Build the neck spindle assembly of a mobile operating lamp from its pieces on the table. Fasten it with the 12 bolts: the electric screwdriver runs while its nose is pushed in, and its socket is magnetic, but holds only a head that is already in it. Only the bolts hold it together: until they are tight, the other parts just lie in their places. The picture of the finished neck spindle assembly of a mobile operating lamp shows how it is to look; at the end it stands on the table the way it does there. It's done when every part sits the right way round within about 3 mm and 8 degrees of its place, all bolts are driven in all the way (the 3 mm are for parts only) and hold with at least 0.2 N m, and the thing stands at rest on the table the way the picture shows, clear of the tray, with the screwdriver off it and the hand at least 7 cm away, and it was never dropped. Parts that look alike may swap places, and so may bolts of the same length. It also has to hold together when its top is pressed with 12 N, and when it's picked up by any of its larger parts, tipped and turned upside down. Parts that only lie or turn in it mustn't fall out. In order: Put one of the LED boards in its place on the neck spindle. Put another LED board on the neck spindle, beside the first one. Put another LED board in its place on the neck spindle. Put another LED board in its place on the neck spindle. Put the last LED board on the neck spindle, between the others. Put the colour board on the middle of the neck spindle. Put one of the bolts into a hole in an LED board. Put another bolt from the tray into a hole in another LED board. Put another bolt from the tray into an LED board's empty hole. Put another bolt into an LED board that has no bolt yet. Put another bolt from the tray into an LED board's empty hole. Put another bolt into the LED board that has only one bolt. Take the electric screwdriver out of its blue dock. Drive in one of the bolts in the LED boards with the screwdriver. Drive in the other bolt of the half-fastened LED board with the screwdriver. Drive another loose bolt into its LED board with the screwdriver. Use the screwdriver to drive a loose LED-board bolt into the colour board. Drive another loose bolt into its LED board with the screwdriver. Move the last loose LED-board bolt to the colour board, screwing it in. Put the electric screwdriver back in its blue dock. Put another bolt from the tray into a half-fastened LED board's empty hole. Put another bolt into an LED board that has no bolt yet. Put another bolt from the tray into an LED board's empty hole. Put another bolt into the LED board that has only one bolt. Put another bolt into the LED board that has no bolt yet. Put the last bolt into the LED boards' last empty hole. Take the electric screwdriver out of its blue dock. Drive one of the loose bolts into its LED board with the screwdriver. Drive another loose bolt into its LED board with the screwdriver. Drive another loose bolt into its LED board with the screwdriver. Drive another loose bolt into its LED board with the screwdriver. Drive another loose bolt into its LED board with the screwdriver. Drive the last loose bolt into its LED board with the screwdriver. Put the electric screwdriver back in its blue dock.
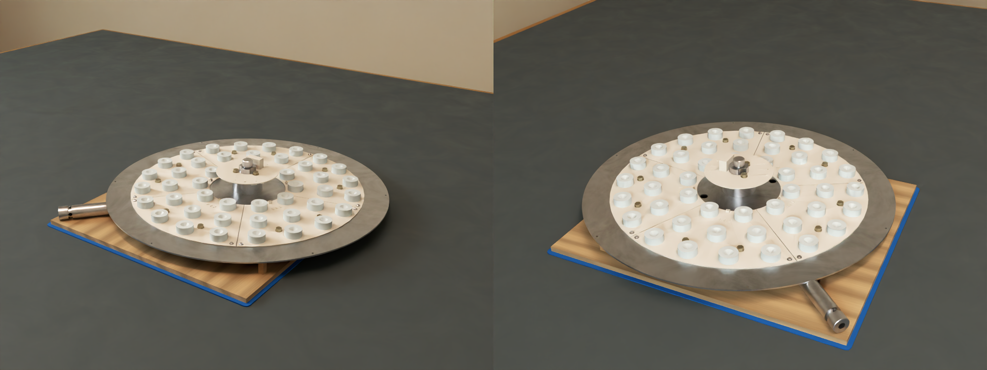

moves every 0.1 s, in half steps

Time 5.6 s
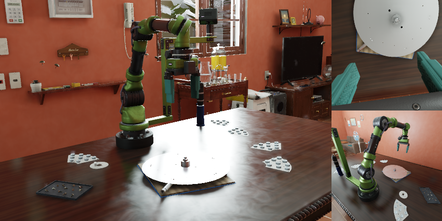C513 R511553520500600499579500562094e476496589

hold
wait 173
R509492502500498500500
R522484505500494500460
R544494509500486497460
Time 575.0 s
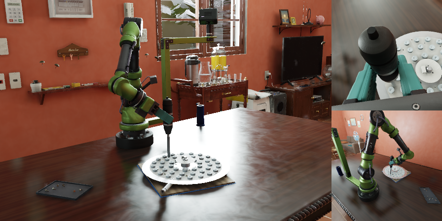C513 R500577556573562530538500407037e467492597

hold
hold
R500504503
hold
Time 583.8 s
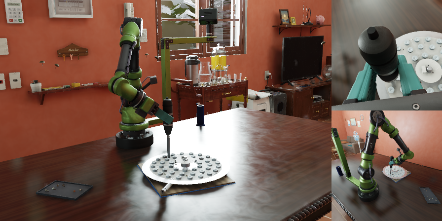C513 R500578556573562530538500407037e467492597

hold
hold
hold
R502500501
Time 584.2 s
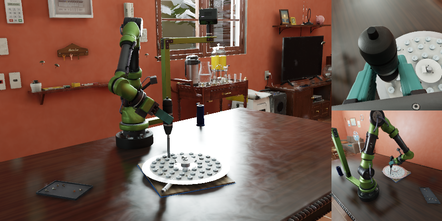C513 R500578556573562530538500407037e467492597

R502496501
R502496501
R500492500
R500488500
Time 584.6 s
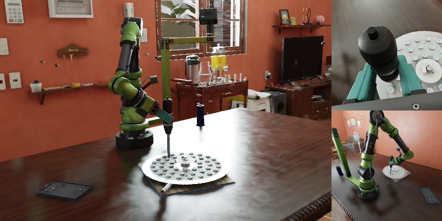C513 R500577556573562530538500407037e467491598

R498484496
R493484492
R488486486
R481492475
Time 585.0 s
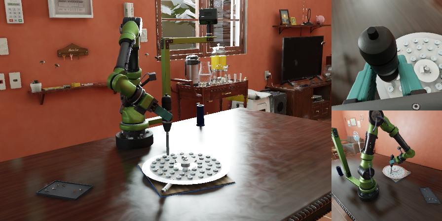C513 R499574554573562530538500407037e466491598

R480500474
R483504479
R490504487e510506485
hold
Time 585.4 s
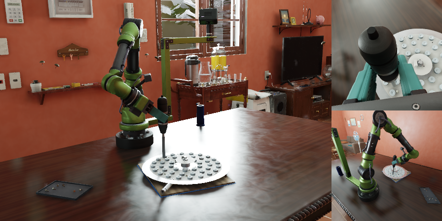C513 R495575550573562530538500407037e468493593

hold
hold
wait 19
R498498499
R491496495496500499500
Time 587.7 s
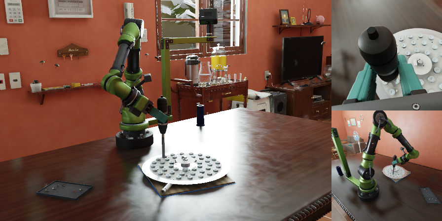C513 R495575550573562530538500407037e468493593

R484496498493500499500
R485498506488500499500
R490500515483500499500
R494502521482500501500
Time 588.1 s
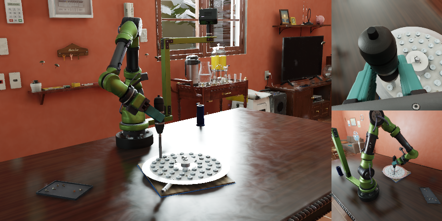C513 R492575552573564523538490408037e466491597

R497502520483500499500
R498502516488500499500
R499502512493500499500
R499504507
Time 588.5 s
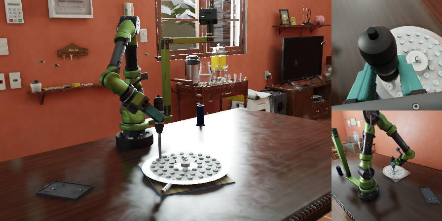C513 R492576555573566517538482409037e463490604

R500504500
R500506497
R500508497
R498508499
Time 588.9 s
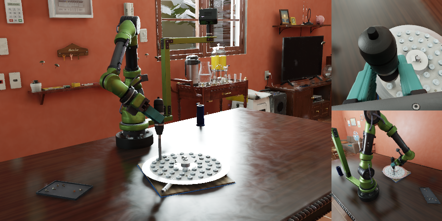C513 R492577554573566517538482409037e464490603

R498506499
hold
hold
hold
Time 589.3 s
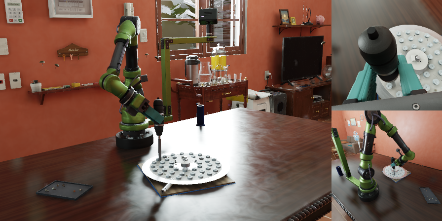C513 R491578554573566517537482409037e464490602

R500502500
R501500493504500501500
R501498486510500500500
R501498483513500500500
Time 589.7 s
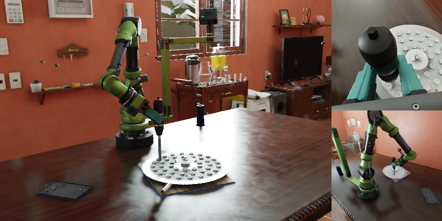C513 R492577552573565521538487408037e465491600

R502500481513500500500
R502500481513500500500
R502500481513500500500
R501500483511500499500
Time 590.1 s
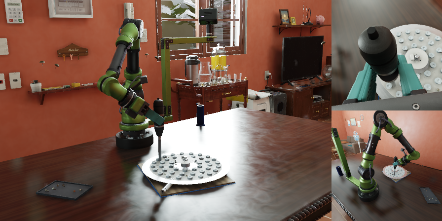C513 R492577548573563527538497407037e467493592

R501500486510500500500
R500500490506500499500
hold
hold
